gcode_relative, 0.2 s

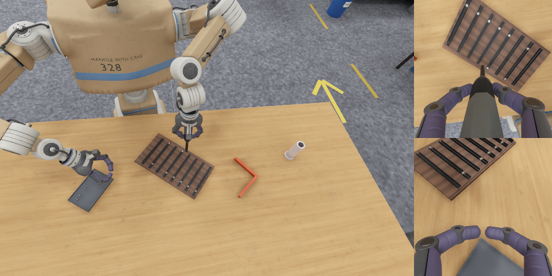R 435 -164 825, 23 57 -79, 97 -24 10, 5, tips 0 -11 130, 0 11 130. L 421 141 939, 0 0 -100, -29 -96 0, 23, tips 0 19 146, 0 -20 146. Base. Camera 794 -9 1637, -42 27 -86, 35 93 12

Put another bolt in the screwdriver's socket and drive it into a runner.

T1 G91 G1 X7.4 Y-42.9 Z-7.0 A-10.3 B3.7 C2.6 S5.3
T2 G91 G1 X5.3 Y6.0 Z-9.6 A0.0 B0.0 C0.0 S8.0
T2 M100 (thumb) 0.0 -0.6 -1.1
